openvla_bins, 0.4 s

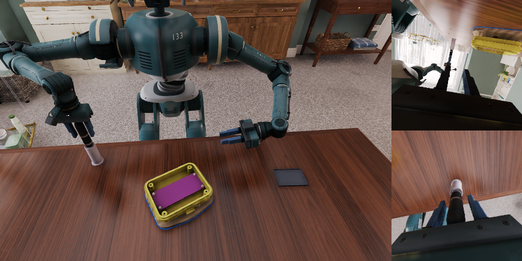R -418 11 775, 0 73 68, -100 6 -5, 52. L 105 28 793, -98 18 7, 7 68 -73, 30. Base. Camera 1462, 0 -73 -68

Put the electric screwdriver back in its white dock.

128 106 108 128 128 128 120 128 128 128 128 128 128 69 128 128 128
